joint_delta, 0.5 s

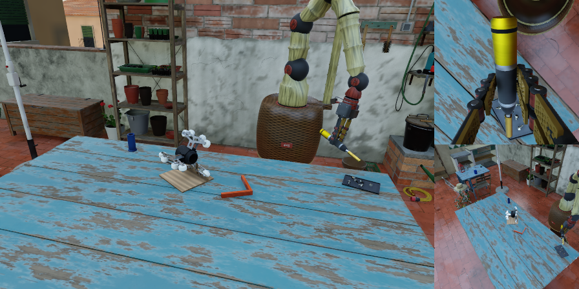R joints -44 -2 43 116 -17 29 11, 316 219 154, 5 -16 -99, -75 64 -14, 30. Torso joints 253. Base. Camera 1643 -17 664, -89 -23 -41, -25 97 2

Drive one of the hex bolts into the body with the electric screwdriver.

R465583534441474505556470 B500500500
